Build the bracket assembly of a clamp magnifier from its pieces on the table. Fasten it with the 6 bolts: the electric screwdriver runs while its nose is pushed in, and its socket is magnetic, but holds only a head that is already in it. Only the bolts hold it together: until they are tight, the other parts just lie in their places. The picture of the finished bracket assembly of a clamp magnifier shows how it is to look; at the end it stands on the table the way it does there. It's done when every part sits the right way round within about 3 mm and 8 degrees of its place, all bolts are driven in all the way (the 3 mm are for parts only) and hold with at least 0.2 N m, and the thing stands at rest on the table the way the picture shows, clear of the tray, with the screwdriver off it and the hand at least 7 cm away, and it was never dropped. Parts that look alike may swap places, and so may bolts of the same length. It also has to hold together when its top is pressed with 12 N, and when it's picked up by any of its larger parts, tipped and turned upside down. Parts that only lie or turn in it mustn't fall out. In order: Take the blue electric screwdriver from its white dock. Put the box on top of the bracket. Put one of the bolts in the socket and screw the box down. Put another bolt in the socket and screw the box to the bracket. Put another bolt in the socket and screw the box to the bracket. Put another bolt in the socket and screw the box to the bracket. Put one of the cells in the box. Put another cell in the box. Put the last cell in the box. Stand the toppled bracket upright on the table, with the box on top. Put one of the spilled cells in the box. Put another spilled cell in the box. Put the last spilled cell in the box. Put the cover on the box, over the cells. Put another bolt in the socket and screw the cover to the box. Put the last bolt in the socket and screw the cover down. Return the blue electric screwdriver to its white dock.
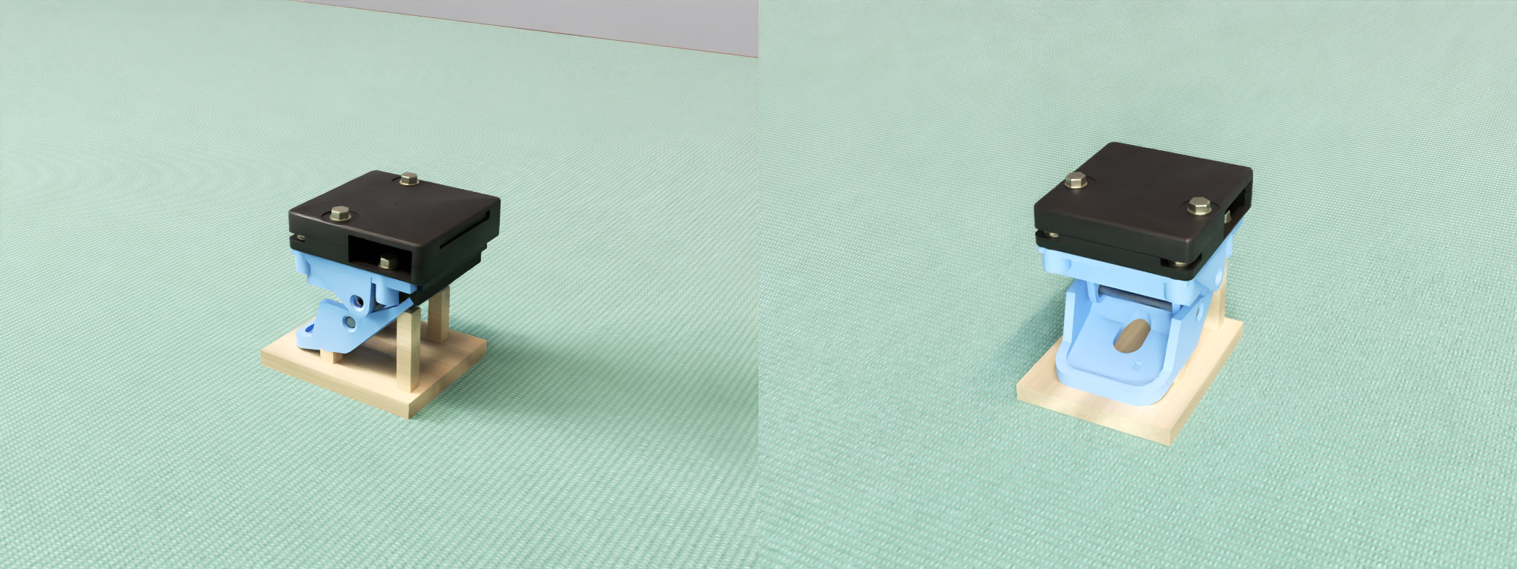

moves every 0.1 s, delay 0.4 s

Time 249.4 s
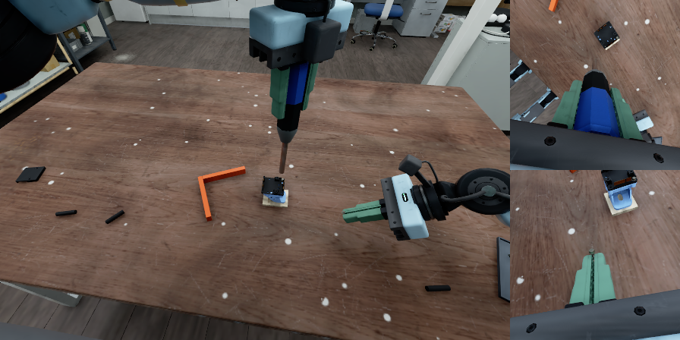C548 R540605316419557516519500598002e630566246 L511548326500600500584500555032e439511303 E508548

R464494511502498512500 L498516501500496500500
R477495507501499508500 L498510501
R489497503501500504500 L499503500500499500500
hold
hold
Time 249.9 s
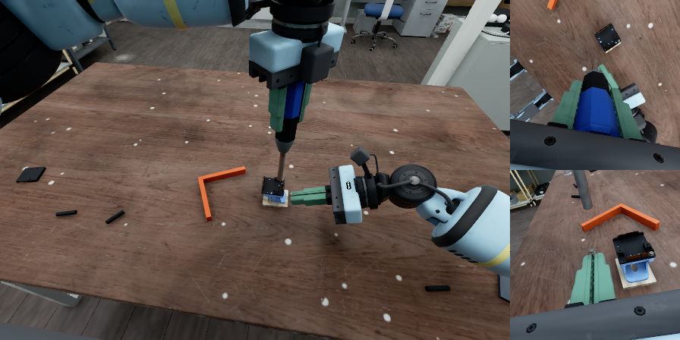C548 R514601324406531512513500599002e614581257 L510556326500600500580500559032e438515305 E508548

hold
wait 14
L501502499500501500500
L502505498500502500500
L502507498500502500500
L502506498500502500500
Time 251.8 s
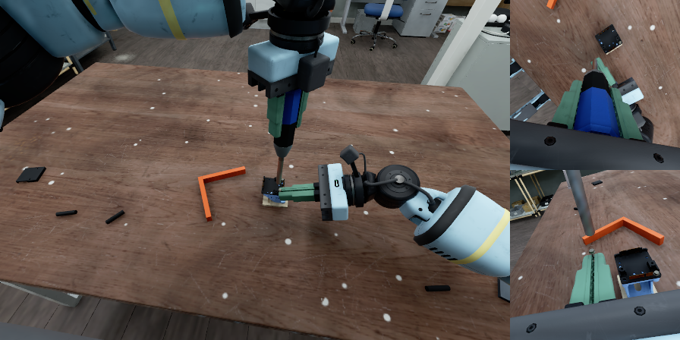C548 R511600325405528512513500599002e612582258 L510557326500600500580500560032e437515305 E508548

R500499500 L502505498
L501503499
L500502501
hold
L499500500500499500500
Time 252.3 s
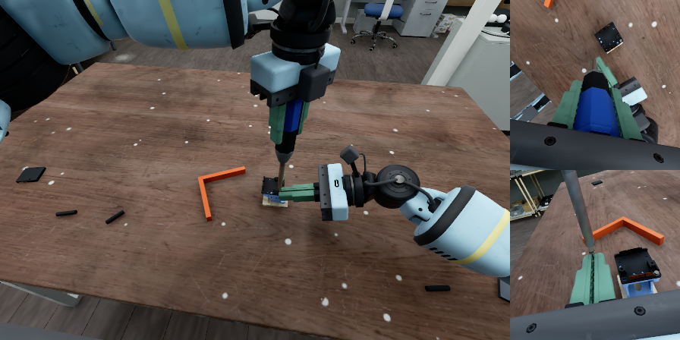C548 R511600325405528512513500599002e612582258 L511561325499600500582501558032e438517305 E508548

L498500499501497500500
L499500498501497500500
L501500499500497500500
L502500500500497501500
L502500501
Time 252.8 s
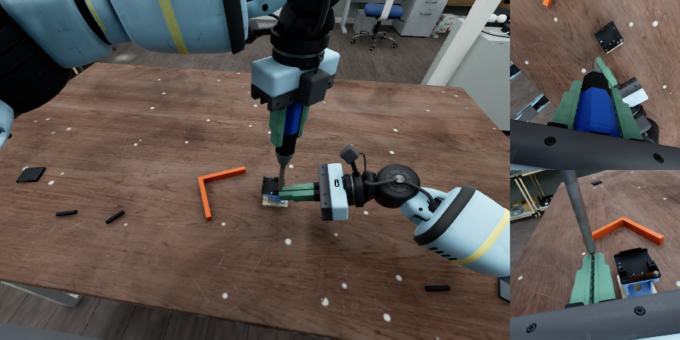C548 R511600325405528512513500599002e612582258 L511562325500600500581500559032e437518306 E508548

L500500501500500500500
L499500500500502499500
L499500500500504499500
L500501500500504500500
L500501500500501500500
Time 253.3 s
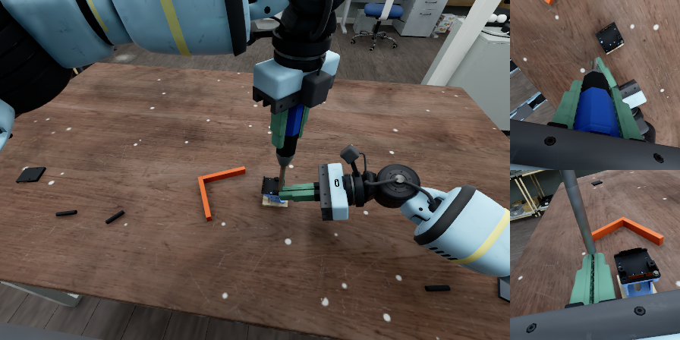C548 R511600325405528512513500599002e612582258 L511562325499600500579501562032e438518306 E508548

L500500500501498500500
hold
L500500500
hold
hold
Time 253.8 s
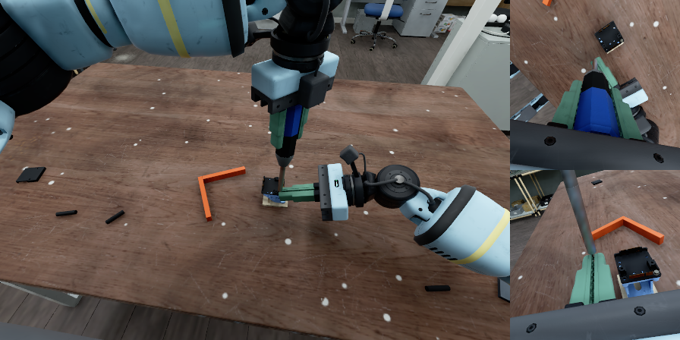C548 R511600325405528512513500599002e612582258 L511562325500600500580500560032e437518306 E508548

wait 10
R500499500500500501540
R500499500500500501540
R500500499500500500540
R500502499500500500540
R500501500500500500540
R500500500500500500529
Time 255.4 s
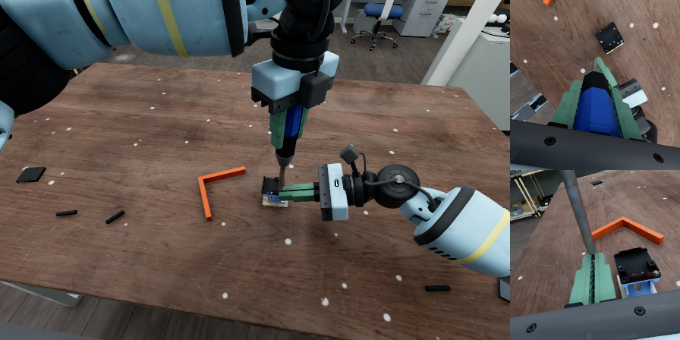C548 R511600325405527512513500599017e612582258 L511563325500600500580500560032e437518306 E508548

hold
hold
hold
hold
hold
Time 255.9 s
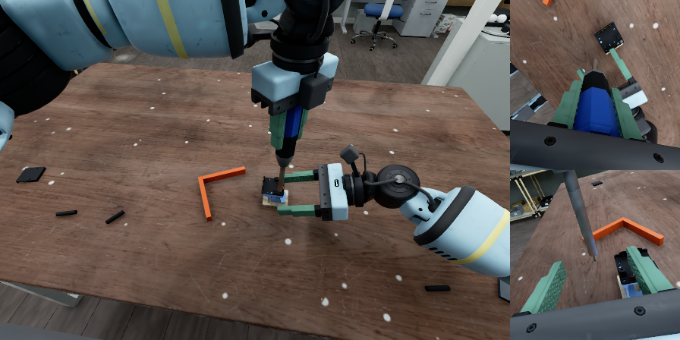C548 R511600325405528512513500599075e612583258 L511563325500600500580500560032e437518306 E508548

R505500499
R511500498e507495497
R519503500499500498500
R523506503499500495500
R519513511499500489500 L500497500
R511519518498499485500 L500497501
R507521521497500483500 L502501508
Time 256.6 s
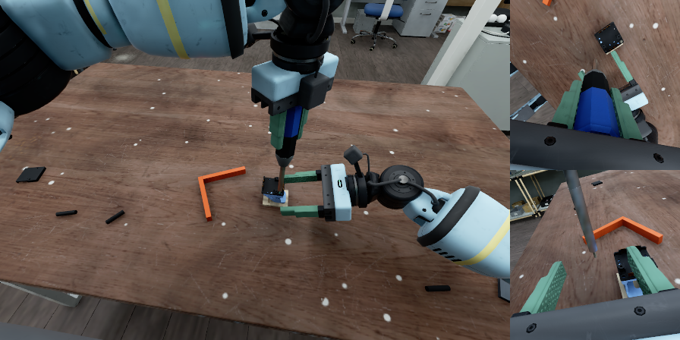C548 R514600324405528512513500599075e615581257 L511563325500600500580500560032e437518306 E508548

R505523521498500484500 L504506515
R495524517499500488500 L505511517
R483525511499500493500 L504513515
R479520506 L502514509
R483514503 L501512503
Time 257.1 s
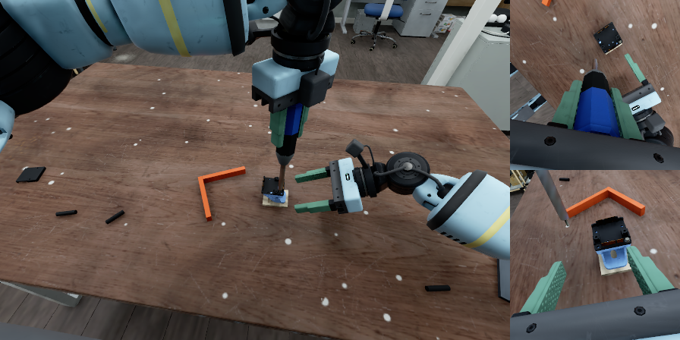C548 R522609333414550511513500599075e612574265 L512563328500600500580500560032e439519306 E508548

R489509501 L501510499
R493505501 L501506499
R496502501 L500502499
hold
hold
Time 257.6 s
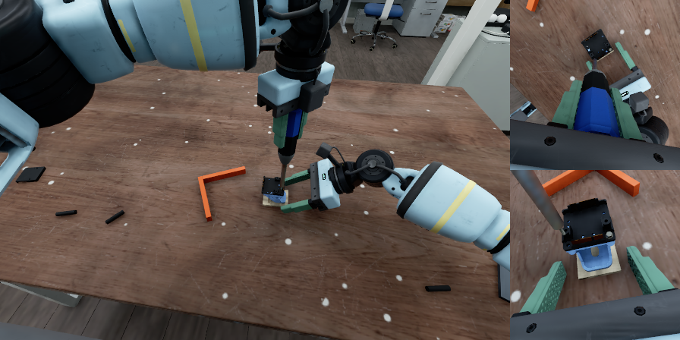C548 R514620337419557510512500599075e604577270 L513570333500600500580500560032e441523307 E508548

R500500499500500500460
R500500500500500500460
R500500500500500500460
R500500500500500500460
R500500500500500500490
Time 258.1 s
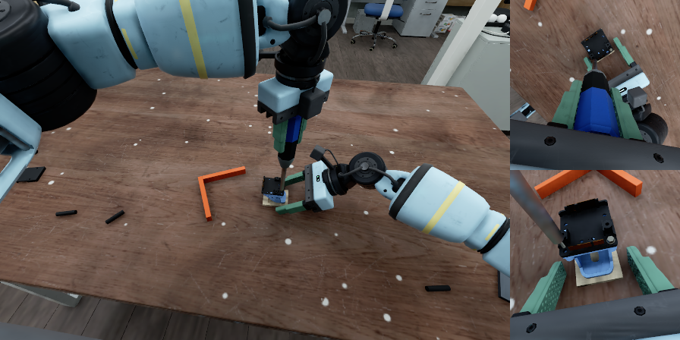C548 R513621337419557510512500599074e603577271 L513572333500600500580500560032e441524307 E508548

R500500500500500500490
R500500500500500500490
hold
hold
hold
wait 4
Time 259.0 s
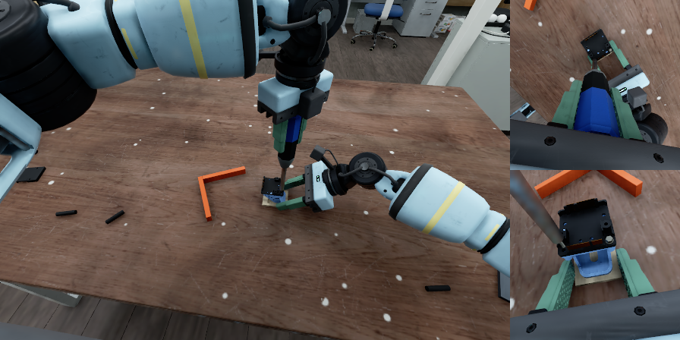C548 R513621337419557510512500599052e603577271 L513572333500600500580500560032e441524307 E508548

hold
hold
hold
hold
hold
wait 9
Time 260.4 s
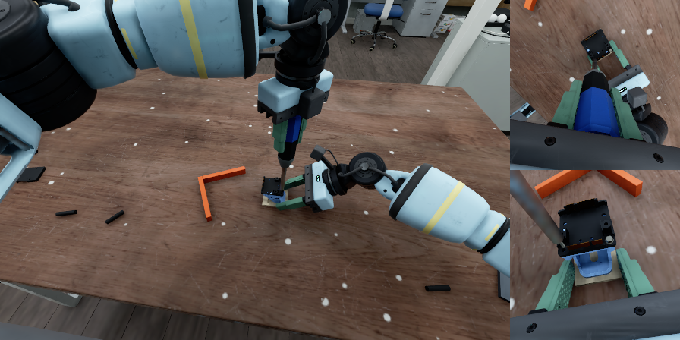C548 R513621337419557510512500599052e603577271 L513572333500600500580500560032e441524307 E508548

hold
L501500499
L501501498
L500502498
hold
L500501500
L501502500
L501502500
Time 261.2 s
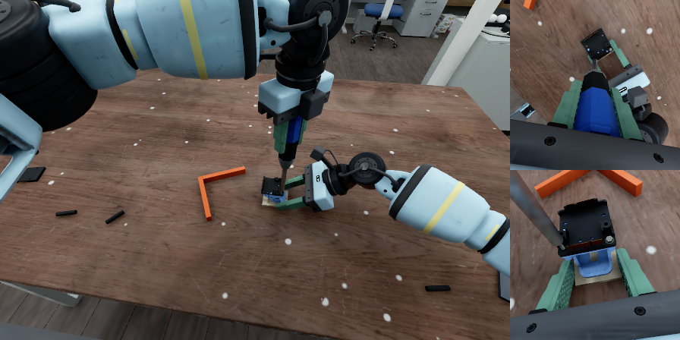C548 R513621337419557510512500599052e603577271 L513572332500600500580500560032e441524307 E508548

L500501500
L500500500
hold
hold
hold
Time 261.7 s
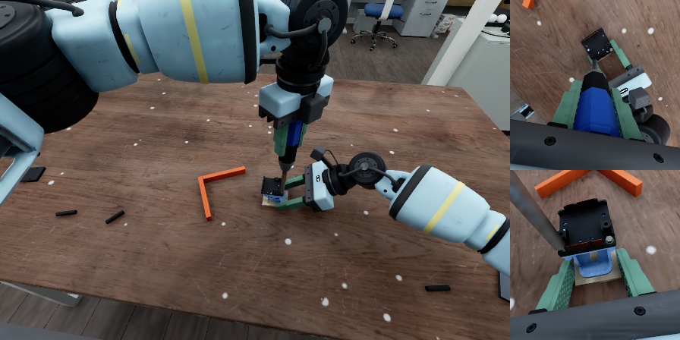C548 R513621337419557510512500599052e603577271 L514574332500600500580500560032e441525307 E508548

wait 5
L500500500
L500503500
L500505500
L500507500
hold
hold
hold
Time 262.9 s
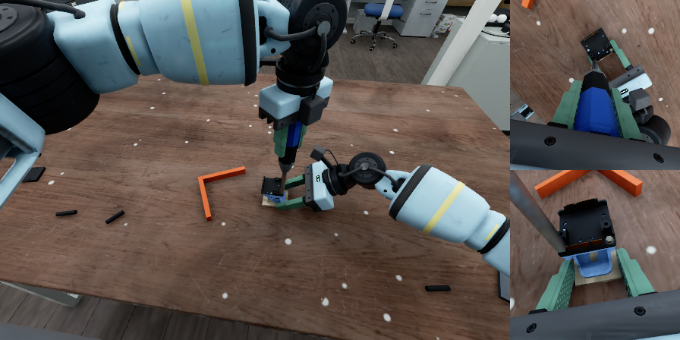C548 R513621337419557510512500599052e603577271 L514574332500600500580500560032e441525307 E508548

hold
L500505500
hold
hold
hold
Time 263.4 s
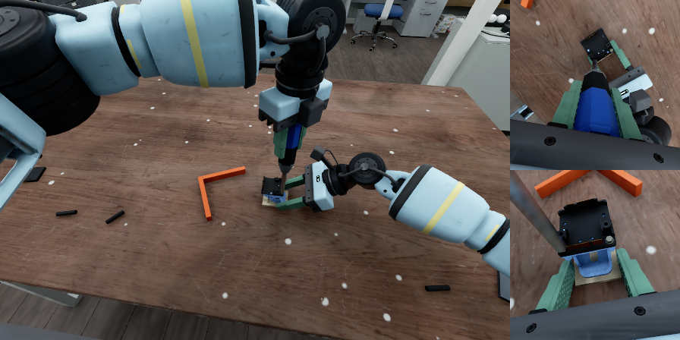C548 R513621338419557510512500599052e603577271 L514575332500600500580500560032e441525307 E508548

L500505500
hold
hold
L500505500
hold
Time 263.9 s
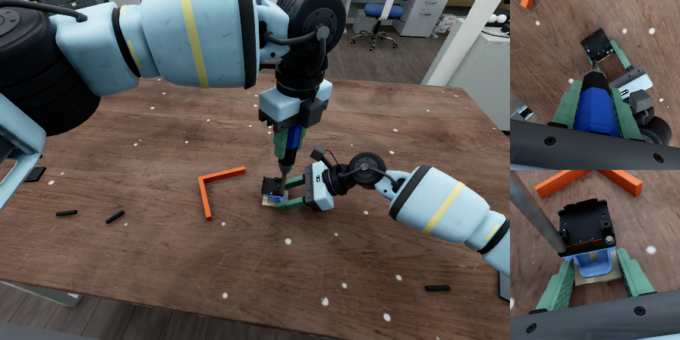C548 R513621338419557510512500599052e603577271 L514575332500600501580500560032e441526307 E508548

hold
hold
L500505500
hold
hold
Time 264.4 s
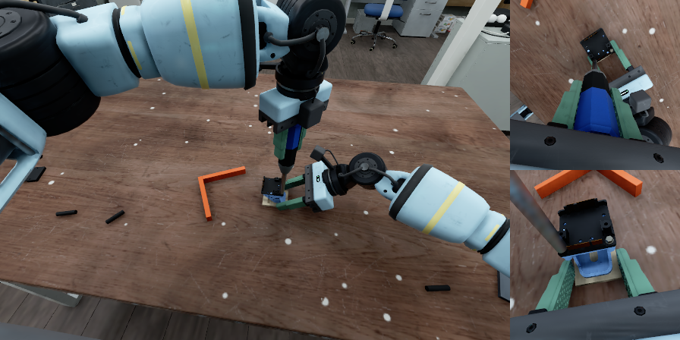C548 R513621338419557510512500599052e603577271 L514576332500600501580500560032e441526307 E508548

hold
L500505500
hold
hold
hold
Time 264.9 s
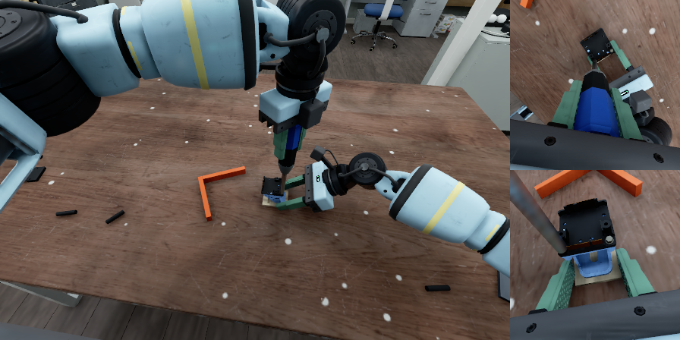C548 R513621338419557510512500599052e603577271 L514576332500600501580500560032e441526307 E508548

L500505500
hold
hold
L500505500
hold
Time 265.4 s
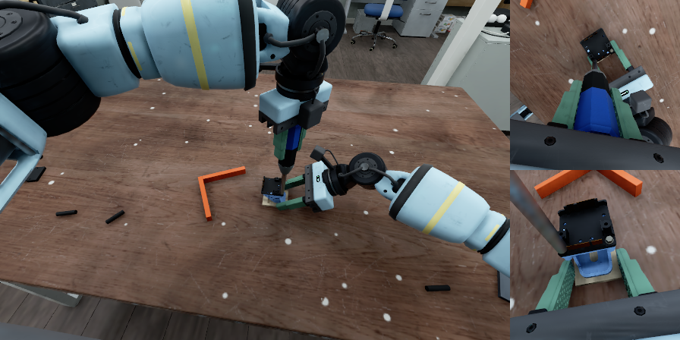C548 R513621337419557510512500599052e603577271 L514576332500600501580500560032e441526307 E508548

hold
L500505501
hold
L500505500
hold
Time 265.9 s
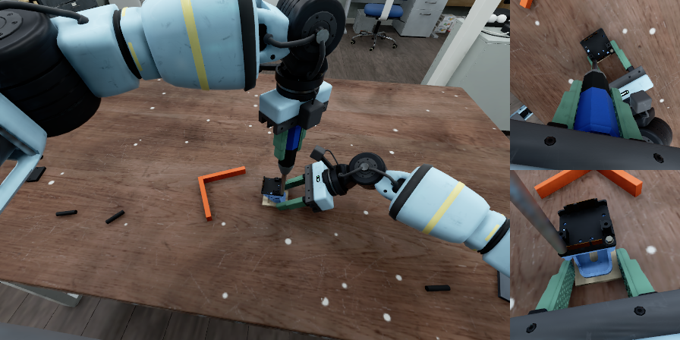C548 R513621337419557510512500599052e603577271 L514576332500600501580500560032e441526307 E508548

L500505500
hold
hold
hold
L500505500
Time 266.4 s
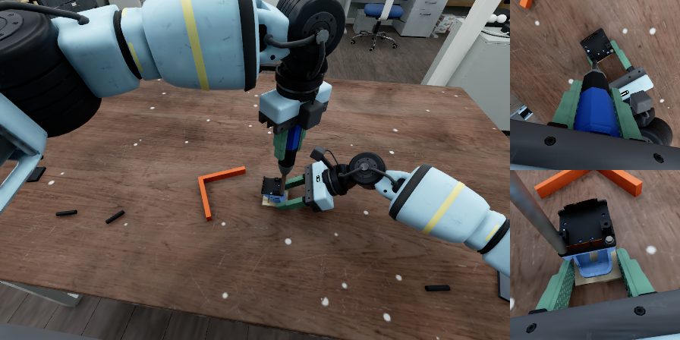C548 R513621338419557510512500599052e603577271 L514576332500600500580500560032e441526307 E508548

hold
hold
hold
hold
hold
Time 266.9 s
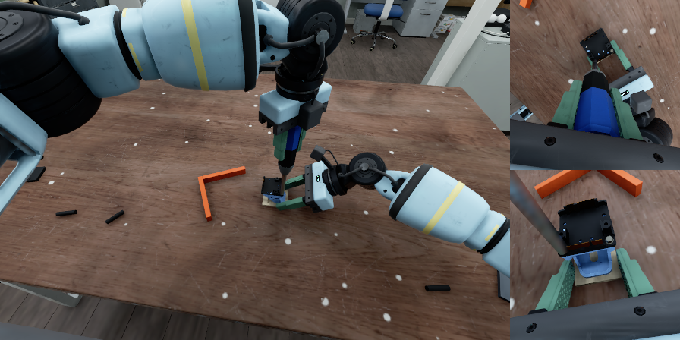C548 R513621337419557510512500599052e603577271 L514576332500600501580500560032e441526307 E508548

Le501534504
hold
hold
hold
hold
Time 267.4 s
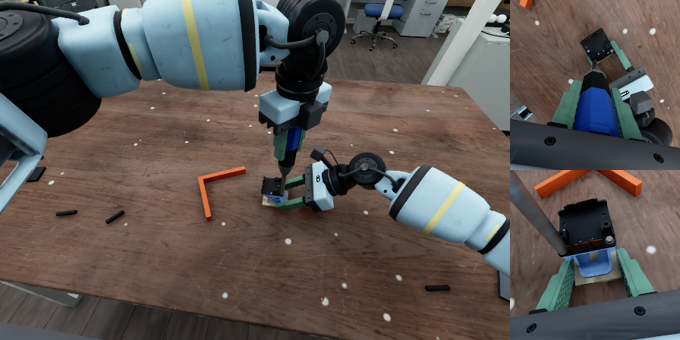C548 R513621338419557510513500599052e603577271 L514576332499600501580500560033e441531308 E508548

hold
L500503500
L500500500
L500497500
L500493500
L500487500
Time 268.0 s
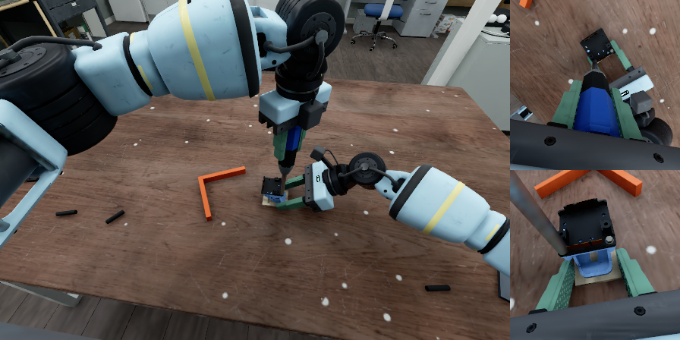C548 R513621337419557510512500599052e603577271 L514576332500600501580500560033e441534308 E508548

L500480500
L500478500
L500481499
L500486500e500487498
L500493500
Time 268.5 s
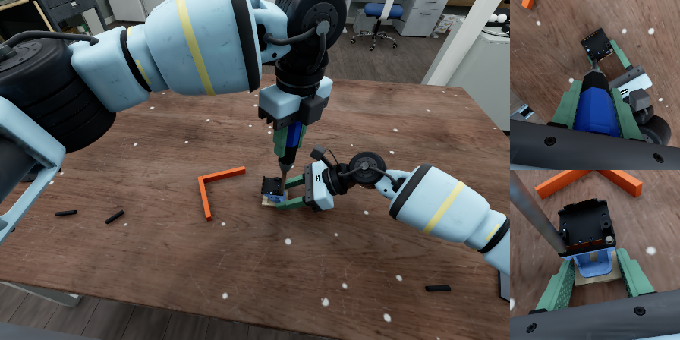C548 R513621337419557510512500599052e603577270 L514572332500600500580500560033e442531308 E508548

L500497500
hold
hold
hold
hold
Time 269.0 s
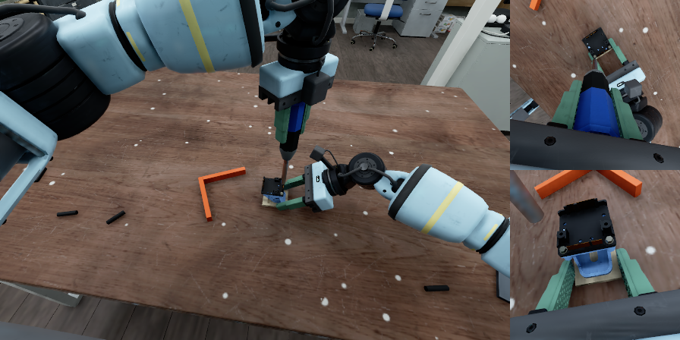C548 R513622338419558510512500599052e602577271 L514566333500600500580500560033e443527308 E508548

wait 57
R500500500500500500518
hold
hold
hold
R501499500
R506495499
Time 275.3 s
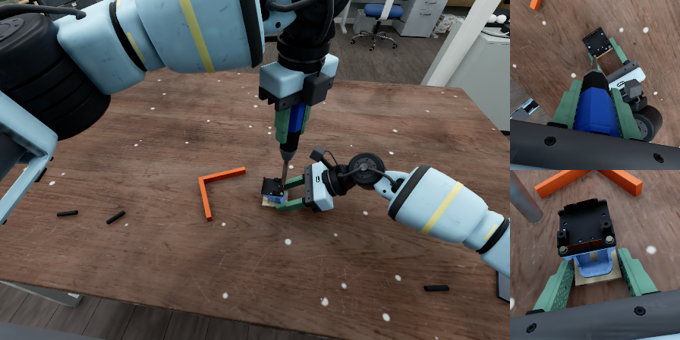C548 R513621338419558510512500599069e602577271 L514566333500600500580500560033e442527307 E508548

R512490498
R521484497
R529478496
R532471494500500498500
R533469491499499496460
R540480488499497492460
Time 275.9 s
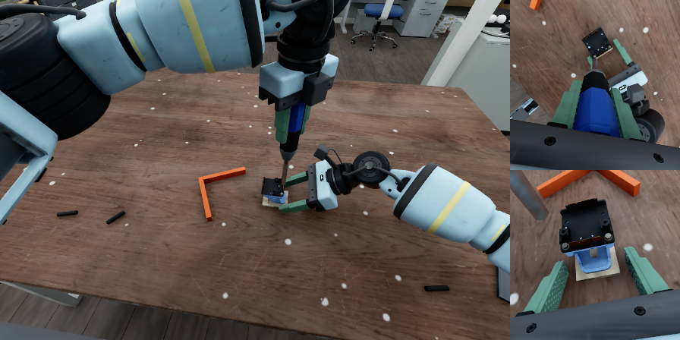C548 R517619337419557510512500599070e607575269 L514566332500600500580500560033e442527307 E508548

R547495485499495489460
R550504484499495487460
R550507483498495486500
R550506483499495487500e517483485
R550506484499495487500
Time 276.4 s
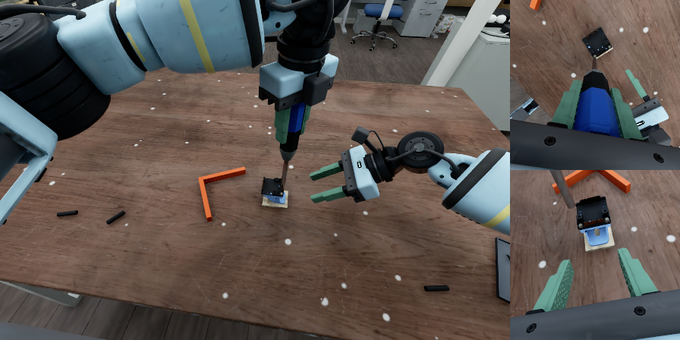C548 R539606332425566507509500600034e620565262 L514566333500600500580500560033e443527307 E508548

R551505483499496486500
R552504483500496486500
R553504483500495486500
R553505484500495486500
R553506484500495486500
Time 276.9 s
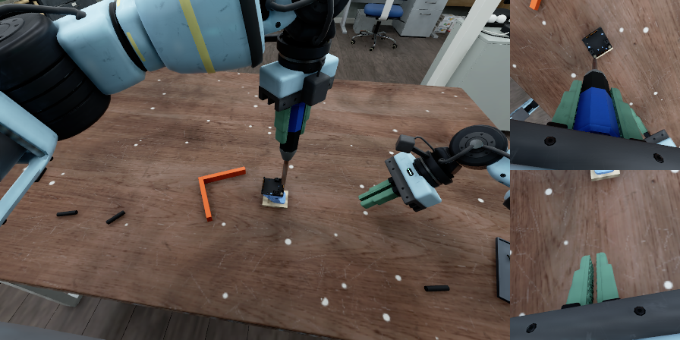C548 R564609324442581501501500600006e629557252 L514566332500600500580500560033e442527307 E508548

R553506483500495487500
R553505483501495487500
R553505483501496486500 L499498500
R552504483501496486500e508490480 L499495498
R551504484502495486500 L498490496
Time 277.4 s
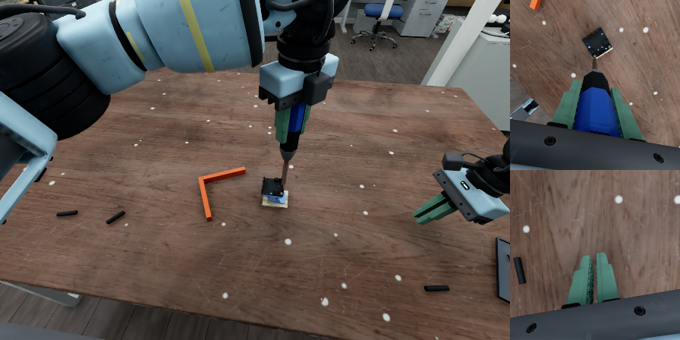C548 R594612315465594497492500600006e635553242 L514566332500600500580500560033e442527307 E508548

R552503485502495486500 L496481492e494481497
R551504485502496487500e506496481 L495473489
R549505487503496488500 L495470487e494475494
R543508487502496489500 L495474488e494472492
R528505493502498492500 L497474492
